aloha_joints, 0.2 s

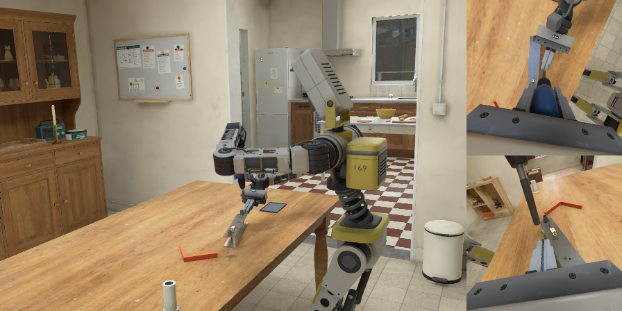R joints 51 37 -72 80 -50 52 -87, 451 -25 867, -8 91 -41, 100 8 0, 2. L joints 87 25 -75 96 -88 90 -9, 446 25 1033, 2 -24 -97, -98 -17 2, 36. Torso joints 423. Base. Camera -454 1612 1481, 50 -85 -19, -87 -50 -4
[1.517, 0.441, -1.307, 1.676, -1.533, 1.577, -0.163, 0.33, 0.886, 0.648, -1.262, 1.401, -0.874, 0.906, -1.518, 0.02, 0.423, 0.000, 0.000, 0.000]

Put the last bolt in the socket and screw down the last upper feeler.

[1.506, 0.442, -1.313, 1.678, -1.543, 1.567, -0.164, 0.24, 0.886, 0.648, -1.262, 1.402, -0.874, 0.906, -1.518, 0.00, 0.423, 0.000, 0.000, 0.000]
